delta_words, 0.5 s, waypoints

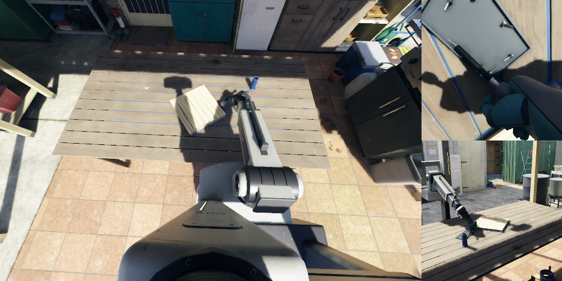R 99 852 665, -54 29 79, 3 94 -33, 0, tips 36 64 102, 19 32 74, 5 29 74, -8 26 69, -19 27 70. Base. Camera 884, 0 93 36, 100 0 0

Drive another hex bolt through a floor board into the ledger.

R right 12 away 8 tipaway 0t499502499i500499499m500500500r500503482l501500477 B500500500
